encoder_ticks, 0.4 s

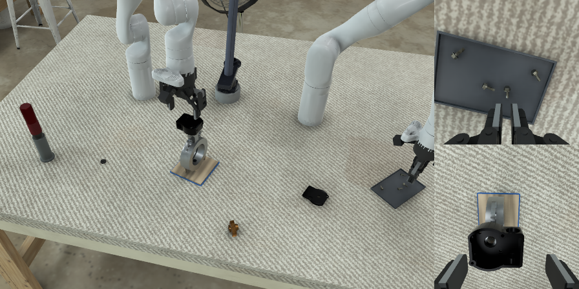R joints 45 21 8 93 -3 66 -53, 398 -48 243, 0 0 -100, -27 -96 0, 79. L joints -74 41 -35 109 35 41 136, 329 654 61, 0 0 -100, -88 47 0, 9. Camera 1250 253 989, -69 -16 -70, -23 97 0
2564,2287,2137,3105,2015,2800,1450,79,1206,2516,1650,3291,2447,2511,3598,9

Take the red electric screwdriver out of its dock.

2462,2220,2147,3134,2019,2841,1624,79,1206,2516,1650,3291,2447,2511,3598,9
